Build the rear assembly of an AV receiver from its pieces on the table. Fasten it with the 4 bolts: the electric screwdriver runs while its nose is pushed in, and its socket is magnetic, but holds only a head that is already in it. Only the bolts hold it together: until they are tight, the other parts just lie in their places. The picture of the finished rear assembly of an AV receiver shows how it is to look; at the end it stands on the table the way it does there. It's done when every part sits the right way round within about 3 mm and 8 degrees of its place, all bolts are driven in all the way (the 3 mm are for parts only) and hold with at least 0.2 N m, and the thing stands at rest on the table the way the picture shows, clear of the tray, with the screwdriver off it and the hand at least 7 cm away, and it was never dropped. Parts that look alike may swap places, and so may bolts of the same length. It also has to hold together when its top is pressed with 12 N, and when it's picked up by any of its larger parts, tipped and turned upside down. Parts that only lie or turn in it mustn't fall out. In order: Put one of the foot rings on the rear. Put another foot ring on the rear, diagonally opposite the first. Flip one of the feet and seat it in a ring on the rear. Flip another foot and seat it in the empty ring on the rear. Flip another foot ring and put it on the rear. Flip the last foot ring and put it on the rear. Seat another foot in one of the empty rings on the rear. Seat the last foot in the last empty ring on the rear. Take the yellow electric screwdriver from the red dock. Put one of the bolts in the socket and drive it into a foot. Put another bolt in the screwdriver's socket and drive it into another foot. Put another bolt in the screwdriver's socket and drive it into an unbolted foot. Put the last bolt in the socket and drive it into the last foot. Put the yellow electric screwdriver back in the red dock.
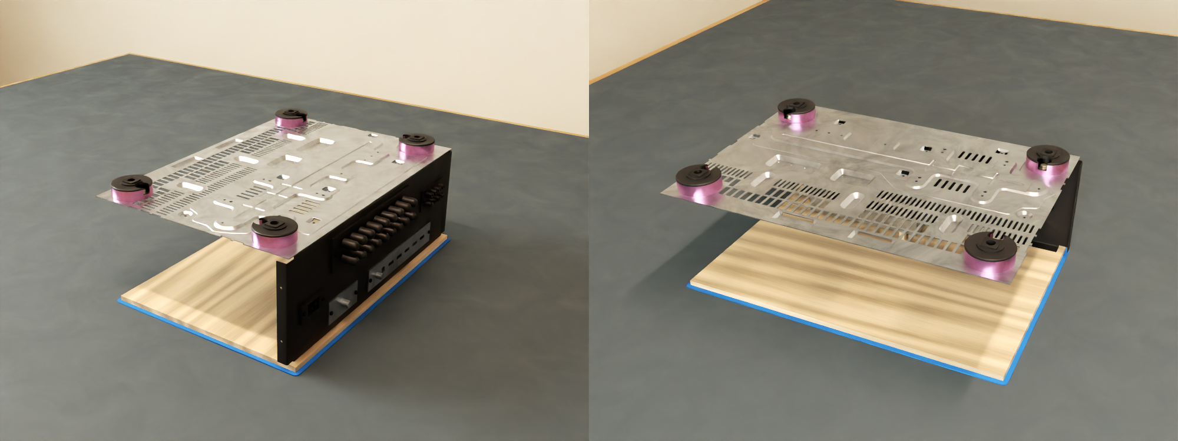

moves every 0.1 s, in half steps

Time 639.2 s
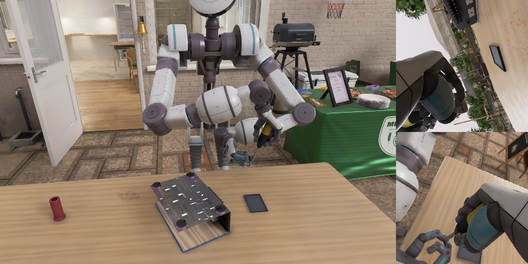C525 R571631515471595514596529498023t520534653i534576654m509580653e456605516 L565662517587515453545515588000t524449634i528435635m509445584e638623573

R489500506502480490500i498489497
R493500503503474492500
R495498503503472492500
R498500502507464493500t503532488
R500500502507462495500
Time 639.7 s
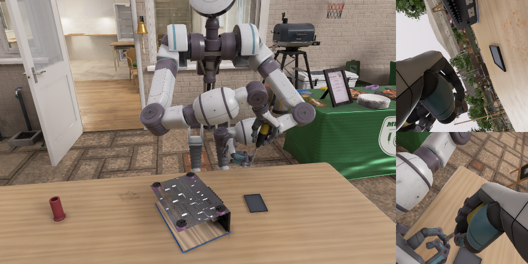C525 R570631516475596510594522524023t520534652i534576654m509580653e453606517 L565662517587514453545515588000t525449634i528435635m509445584e638623573

R500500500500498500500
R500500500491544505500
R500498500487572506500 Li501504497
R500498500484578507500
R500498500483580507500
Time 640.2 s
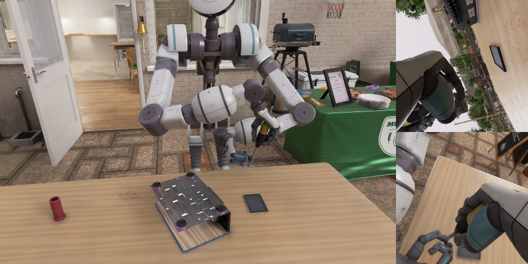C525 R570631515474596513594528482023t520534652i534576654m509580653e452607518 L565662517587514453545515588000t525449634i528435635m509445584e637623573

R502500498483580507500
R502498498483580507500
R502498500483576507500
R498498502485562503500
R495498503488546500500
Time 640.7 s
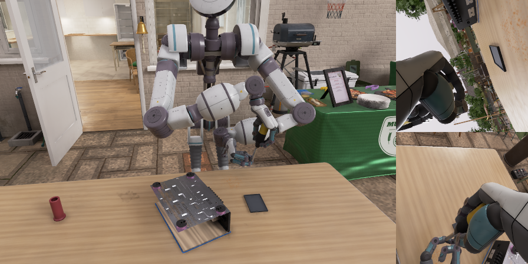C525 R570631515479596516564526428023t520534652i534576654m509580653e456611520 L565662517587515453545515588000t525449634i528435635m509445584e638623573

R493496503488538498500
R495498505488534498500
R493500503490530496500
R491500505491528494500
R489498506491526492500
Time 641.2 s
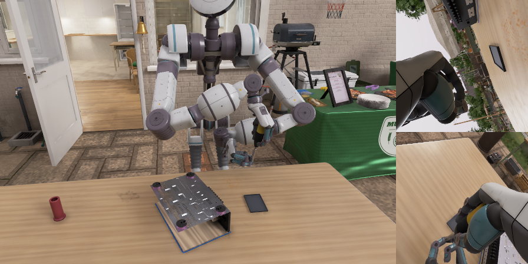C525 R568631516486598512542517411023t520534652i534576654m509580653e458614522 L565662517587515453545515588000t525449634i528435635m509445584e638623573

R489500506491524492500
R487500506492522490500t504532488
R487500506492520488500
R484500507492518486500
R484500509492514486500
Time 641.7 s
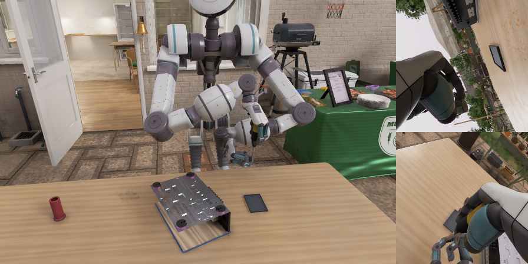C525 R566631517495600508528509405023t520534652i534576654m509580653e455619526 L565662517587514453545515588000t525449634i528435635m509445584e638623573

R490502508494496491500
R493502507495474493500
R497500504497462495500 Lt499497499
R495500503499456496500
R497500504499444496500
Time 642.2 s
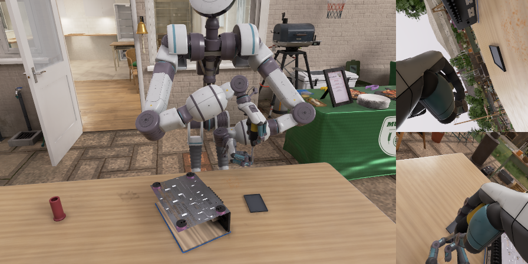C525 R564631518499600503547503412023t521534652i534576654m509580653e445618527 L565662517587514453545515588000t525449634i528435635m509445584e638623573

R498500502500430498500i498489496
R498500502500420498500
R500498502500424498500m499483493
R498500502501450496500
R500500500
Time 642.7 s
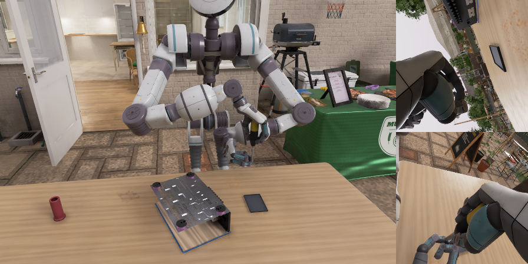C525 R563631519498600501588502453023t521534652i534576654m508580653e432609524 L565662517587514453545515588000t525449634i528435635m509445584e638623573

R502500500502496498500
hold
hold
R500500500
Re549628592
Re551626592
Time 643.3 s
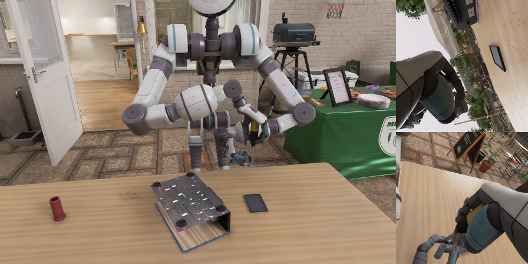C525 R564631519498600502588503453023t521534652i534576654m508580653e432609524 L565662517587514453545515588000t525449634i528435635m509445584e638623573

Lm500500499
hold
L500498502t500498499i501503498m500500498
hold
hold
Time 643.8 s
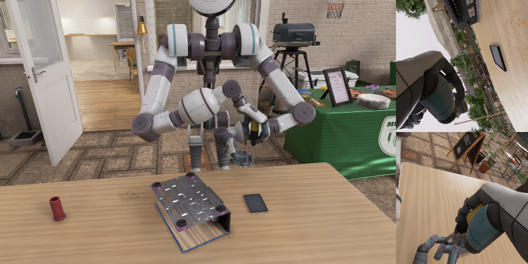C525 R564630519498600502588502453023t521534652i534576654m508580653e438624535 L565662517587514453545515588000t525449634i528435635m509445583e637623573

Li500502498m500500501
hold
Lm500500502
Lt500499499m500500502
R500496500t503532489 Li500502499
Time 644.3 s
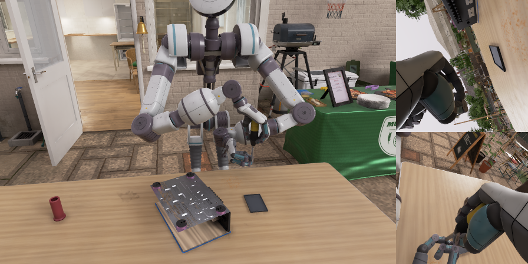C525 R564630519498600502588503453023t521534652i534576654m508580653e438624535 L565662517587514453545515588000t525449633i528435635m509445585e637623573

R500492500
R500486500 Lm500500501
R500482500
R500474500
R500472500 Lm500500501
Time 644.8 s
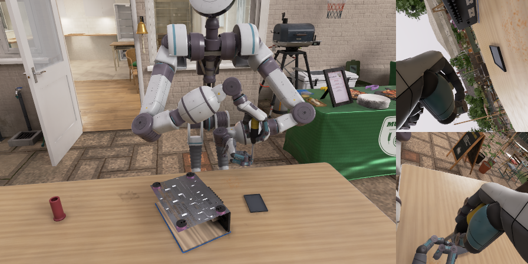C525 R564627519499600502588502453023t521534652i534576654m508580653e439623534 L565662517587515453545515588000t524450633i528435635m509445586e637623573

R500472500
R500476500
R500484500
Rt502532489
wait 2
L500500500
Rt502532488
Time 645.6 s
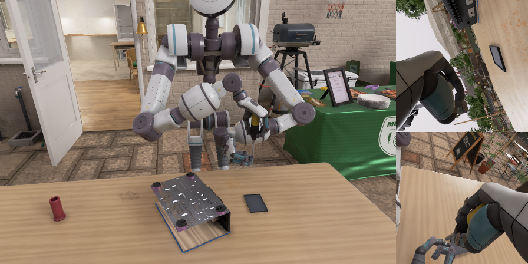C525 R564623519498600502588502453023t521534653i534576654m508580653e440622532 L565662517587515453545515588000t524450633i528435635m509445586e637623573

Lt500497499i501504498
Lm500500499
Lm500500498
hold
hold
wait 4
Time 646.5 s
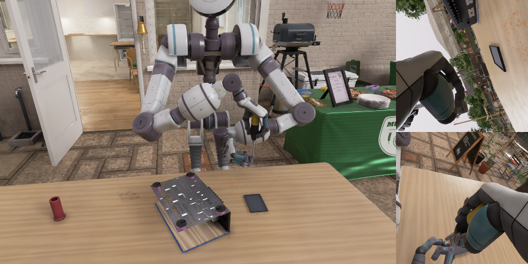C525 R564623519498600502588502453023t521534652i534576654m508580653e440622532 L565662517587515453545515588000t524450633i528435635m509445584e637623573

R500492498502498500500
R504486499504494503500
R509478495505488505500
R517472493508482510500
R527468484512478512500
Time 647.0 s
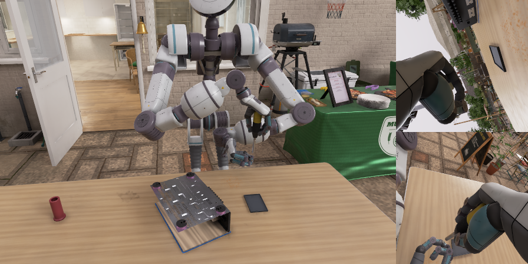C525 R566619518493600506592509462023t521534652i534576654m508580653e444618528 L565662517587515453545515588000t524450633i528435635m509445584e637623573

R534472482514474515500
R538490480515474517500
R540508483515472519500
R535524484513472517500e548464468
R528534489509474516500e533456465
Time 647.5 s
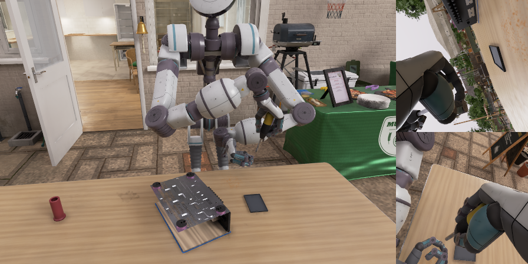C525 R574620514476596515596526487023t521534652i534576654m508580653e459609519 L565662517587515453545515588000t524450633i528435635m509445584e637623573

R518538491508480514500e521464475
R513534494506484511500
R507526495
R504520501502496502500
R500512500
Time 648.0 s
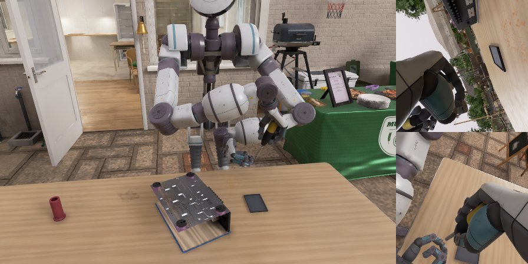C525 R576628513468593516594533497023t521534652i534576654m508580653e463605516 L565662517587515453545515588000t524450633i528435635m509445584e637623573

R500504500
hold
hold
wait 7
R498498502
R495500503
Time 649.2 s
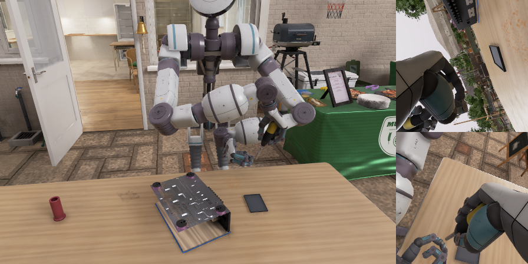C525 R576628513468593516594533497023t521534652i534576654m508580653e463605516 L565662517587515453545515588000t524450633i528435635m509445584e637623573

R491502505
R487504506
R485504505
R487506504
R493506503
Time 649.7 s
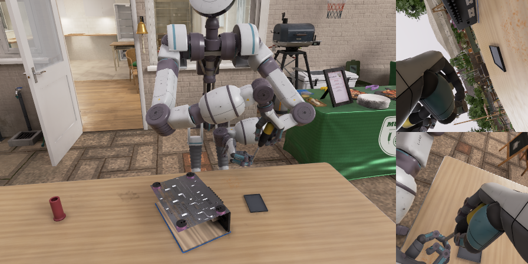C525 R573630514468593516594533497023t521534652i534576654m508580653e460606517 L565662517587515453545515588000t524450633i528435635m509445584e637623573

R498506502
hold
R500500500
hold
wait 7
R502500500
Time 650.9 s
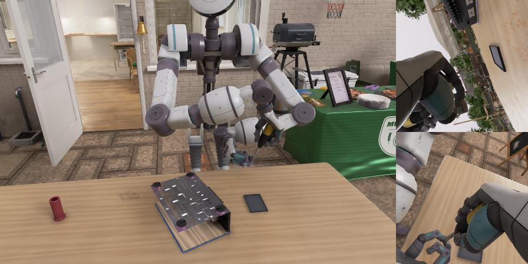C525 R573631514468593516594533497023t521534652i534576654m508580653e459607517 L565662517587515453545515588000t524450633i528435635m509445584e637623573

hold
R500498500
hold
R500498500
hold
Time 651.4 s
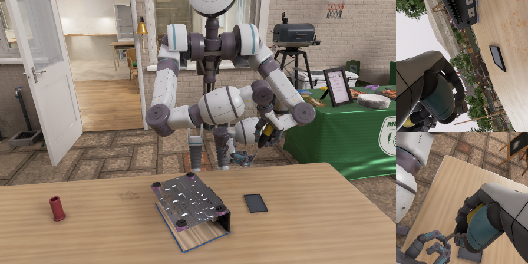C525 R573631514468593516594533497023t521534652i534576654m508580653e459607517 L565662517587515453545515588000t524450633i528435635m509445584e637623573

Rt502532488
hold
R500498500
hold
R500500500
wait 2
R498498502
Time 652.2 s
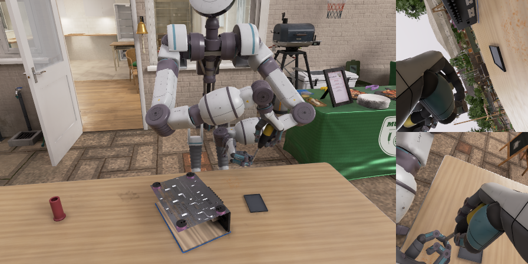C525 R573631514468593516594533497023t521534652i534576654m508580653e459607517 L565662517587515453545515588000t524450633i528435635m509445584e637623573

hold
R498498502
R493498503499500496500
R488496508495500491500
R486498508496494489500
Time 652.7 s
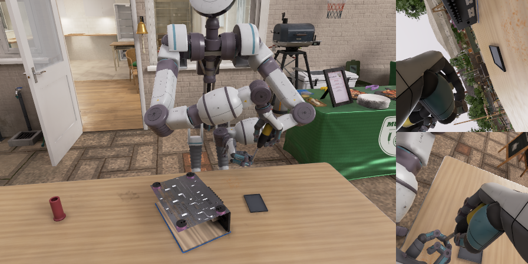C525 R572631515470594515595530497023t520534652i534576654m508580653e457608518 L565662517587515453545515588000t524450633i528435635m509445584e637623573

R489498506500482490500
R493500503503476492500 L500498500
R493500503503474492500
R495500503505468493500
R495500503509456494500
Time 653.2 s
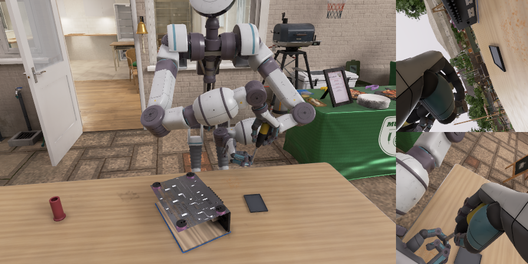C525 R570631516475596510596523517023t520534652i534576654m508580653e454609519 L565662517587515453545515588000t524450633i528435635m509445584e637623573

R498500502505480497500
R502500498495528503500
R502500498488566508500m500484493
R500498500484578507500
R500498502483580507500
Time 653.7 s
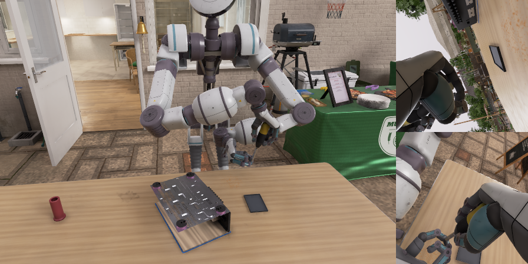C525 R570631515475596513596526493023t520534652i534576654m508580653e452609519 L565662517587515453545515588000t524450633i528435635m509445584e637623573

R500498500483580507500
R502500500483578507500
R502500500482578509500
R502498500484568507500
R496496499487552502500
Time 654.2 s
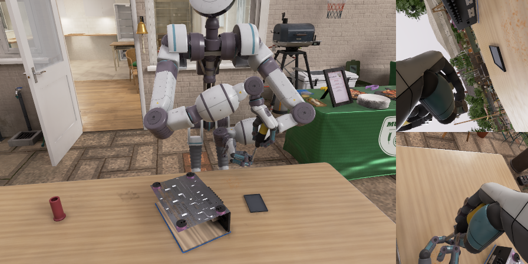C525 R570631515477596515572527437023t520534652i534576654m508580653e457613522 L565662517587514453545515588000t524450633i528435635m509445584e637623573

R493496503488540498500
R491498505488536498500
R491500506489532496500
R491498505491528494500
R491498505491526494500
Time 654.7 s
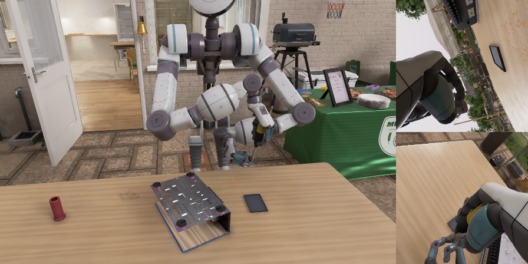C525 R568631516485598512546518413023t520534652i534576654m508580653e458617525 L565662517587515453545515588000t524450633i528435635m509445584e637623573

R491500503493526495500
R488500508491522492500
R486500508492520490500
R484500509492518488500
R483500507492518486500
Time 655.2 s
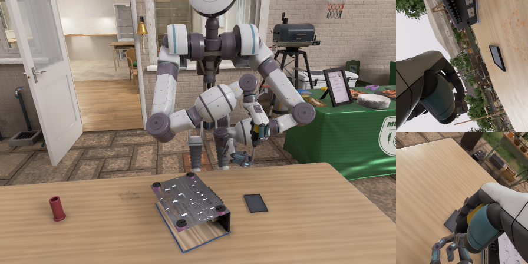C525 R566631517494599508531509405023t520534652i534576654m508580653e456621529 L565662517587515453545515588000t524450633i528435635m509445584e638623573

R487500506494504489500
R493502507495482493500
R495500503497466495500
R493500503497460495500
R494500501499448496500
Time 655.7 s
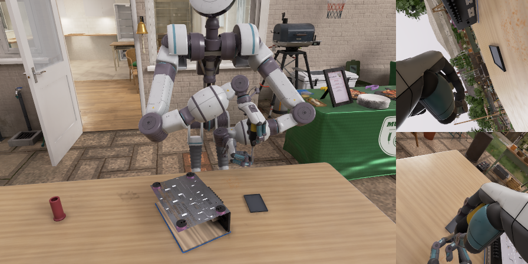C525 R564631518500600503543503410023t520534652i534576654m508580653e446621530 L565662517587514453545515588000t524450633i528435636m509445584e638623573

R497500504498434498500
R499500504498424500500
R500500502498420500500
R498498500500438498500
R500498498502468498500
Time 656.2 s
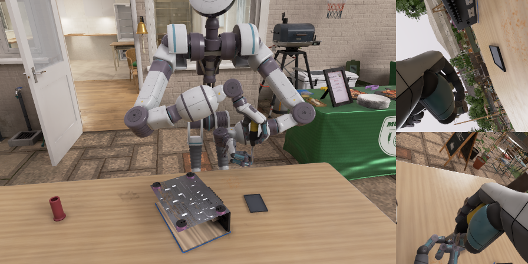C525 R563631519499600501586502449023t520534652i534576654m508580653e432612526 L565662517587514453545515588000t524450634i528435636m509445584e637623573

Li501504497m500500499
Lt501496498i501505496m500500498
Lt501495498m500499497
Li501506496m500499497
Lt500495498m500499497
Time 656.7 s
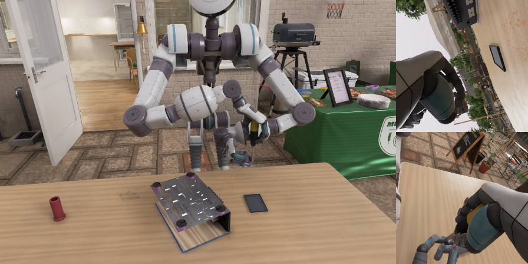C525 R564631519499600502588502453023t520534652i534576654m508580653e432611526 L565662517587515453545515588000t525450634i528435635m509445581e638623573

Re550618586
Li501505496m500500498
Lt500496499i500504497
Lt500497499
Li500503498m500500501
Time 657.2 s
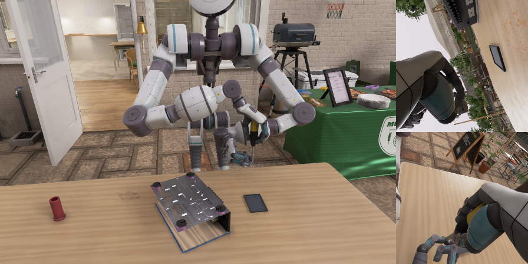C525 R564631519499600502588502453023t520534652i534576654m508580653e432611526 L565662517587515453545515588000t525450634i528435635m509444579e638623573

Lt500498499m500501503
Lm500501504
Li501502498
Lm500500503
Lt499498499
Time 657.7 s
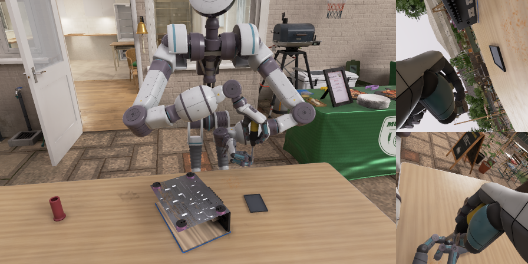C525 R564631519499600502588502453023t520534652i534576654m508580653e432611526 L565662517587515453545515588000t525450634i528434635m509445583e638623573

R500498502 Li500502499m500500502
R500494500 Lm500500502
R500488500
R500482500i497488496
R500476502
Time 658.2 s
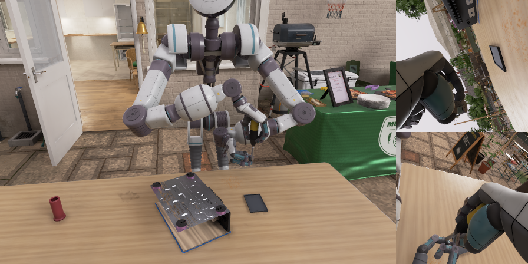C525 R564629519499600502588502453023t520534652i534576654m508580653e432611526 L565662517587515453545515588000t524449633i528434635m509445586e637623573

R500472500
R500470500
R500474500i498488496
R500482500
R500490500 Lm500500501
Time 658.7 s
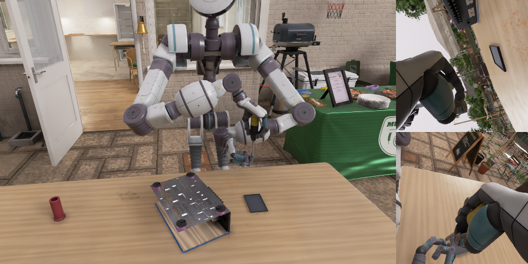C525 R563624519499600502588502453023t520534652i534576654m508580653e433609524 L565662517587515453545515588000t524449633i528434635m509445586e637623573

hold
L500500500
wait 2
Lt501497499i501504498
Lm500500499
Lm500500498
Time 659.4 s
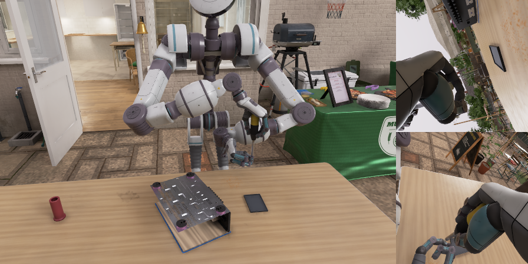C525 R563623519499600502588502453023t520534652i534576654m508580653e433609524 L565662517587515453545515588000t524449634i528434636m509445586e637623573

hold
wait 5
R500494500500498500500
R502488498502496502500
R507480495505490505500
R516474491509484508500
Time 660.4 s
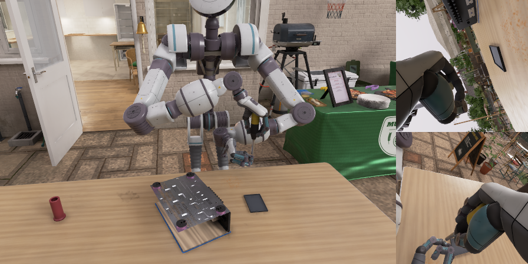C525 R564621519498600503590504456023t520534652i534576654m508580653e434607522 L565662517587515453545515588000t524449634i528434636m509445585e637623573

R525472486512480512500
R531474483514476515500
R538484482515472517500 Li500504497
R538500478515472517500
R536518482513472517500
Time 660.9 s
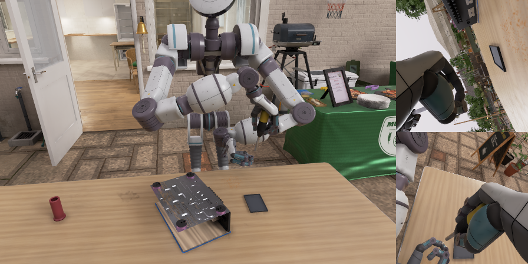C525 R571617515483598513595519477023t520534652i534576654m508580653e448598513 L565662517587515453545515588000t524449633i528434636m509445585e637623573

R529532485511474516500
R524538490509478516500
R515536495506482511500
R509528497503488507500
R504520499501494504500
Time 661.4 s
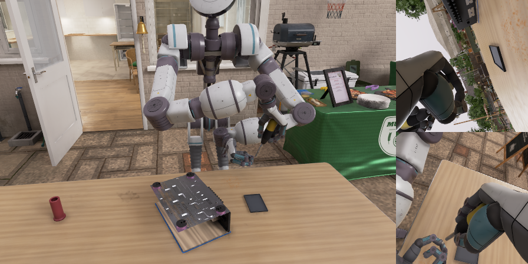C525 R576625513470594516595531496023t520534652i534576654m508580653e459597511 L565662517587515453545515588000t524449633i528434636m509445585e637623573

R500512500
R500508500
hold
hold
Rt503532488
R500498500
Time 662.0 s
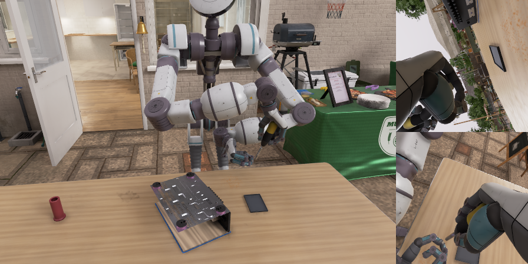C525 R576628513468593516595533497023t520534652i534576654m508580653e460598512 L565662517587515453545515588000t524449633i528434636m509445585e637623573

hold
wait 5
R496500501
R491502505
R487504506
R484504507
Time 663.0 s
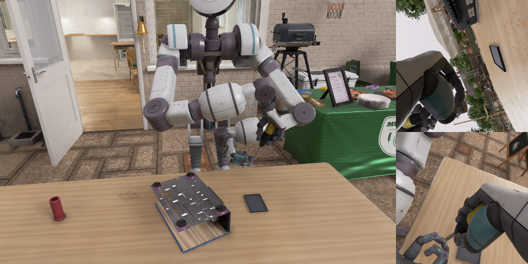C525 R574629513468593516595533497023t520534652i534576654m508580653e458598512 L565662517587515453545515588000t524449633i528434636m509445585e638623573

R489506506
R493506505
R498506502
hold
R502500498
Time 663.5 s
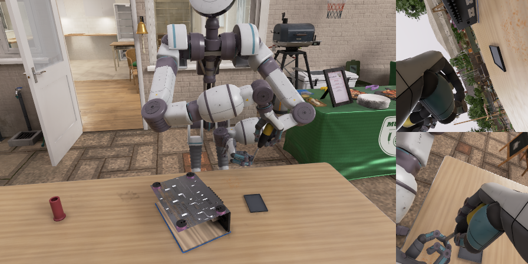C525 R573631514468593516595533497023t520534652i534576654m508580653e456600513 L565662517587515453545515588000t524449633i528434636m509445585e638623573

hold
R500498500
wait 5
R502498500
hold
R502500500
hold
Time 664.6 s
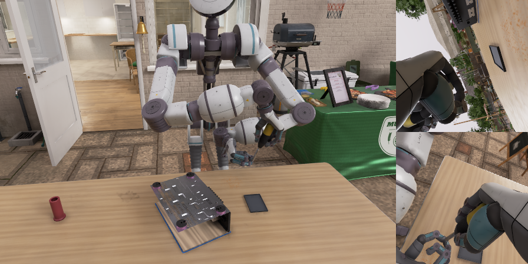C525 R573631514468593516595533497023t520534652i534576654m508580653e456600513 L565662517587515453545515588000t524449633i528434636m509445585e637623573

R500498500
hold
R500498500
R500500500 Li501504497
hold
